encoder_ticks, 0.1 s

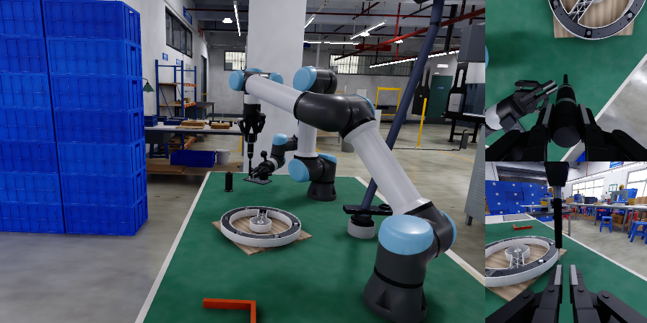R joints -55 1 149 70 25 10, 419 -319 134, 51 86 -8, 86 -51 0, 8. L joints 51 43 34 76 90 -9, 442 -259 328, 0 0 -100, 86 50 0, 29. Camera 462 1150 542, 1 -97 -23, -100 -2 3
1422,2058,3741,2846,2330,2160,8,2625,2534,2430,2914,3074,1946,29

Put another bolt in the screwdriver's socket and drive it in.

1349,1975,3741,2963,2426,2338,9,2597,2466,2562,2978,3075,1918,0
